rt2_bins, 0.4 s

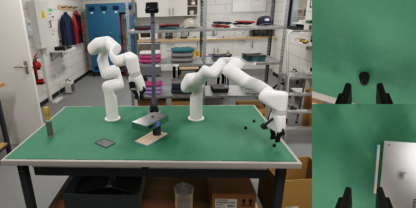R 326 -66 271, -16 10 -98, 51 86 0, 34. L 517 774 63, 0 -1 -100, -94 -35 0, 34. Camera 2058 201 797, -94 -8 -32, -8 100 -3

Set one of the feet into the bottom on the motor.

0 128 128 128 128 128 128 157 128 129 114 128 128 128 157
